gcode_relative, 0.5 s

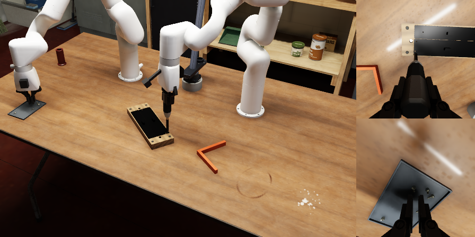R 509 -573 43, 4 3 -100, -57 82 0, 8. L 409 101 202, 5 -3 -100, -55 -84 0, 30. Camera 1548 773 1049, -71 -39 -58, -48 88 0

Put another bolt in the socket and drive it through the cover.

T1 G91 G1 X0.0 Y0.0 Z0.0 A0.0 B0.0 C0.0 S9.0
T2 G91 G1 X0.4 Y-1.1 Z-0.9 A0.0 B0.0 C0.0 S0.0
